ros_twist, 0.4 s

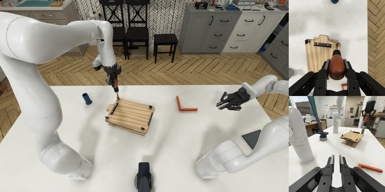R 345 -446 968, -31 92 -23, 95 32 0, 13. L 483 174 1024, 1 -2 -100, 98 -21 1, 34. Camera -84 -1 1581, 63 -1 -77, -1 -100 0

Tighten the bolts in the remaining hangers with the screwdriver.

right_twist: {linear: {x: 0.000, y: 0.000, z: 0.000}, angular: {x: 0.00, y: 0.00, z: 0.00}}
right_gripper: {position: 0.013}
left_twist: {linear: {x: -0.001, y: 0.000, z: 0.011}, angular: {x: 0.00, y: 0.00, z: 0.01}}
left_gripper: {position: 0.000}
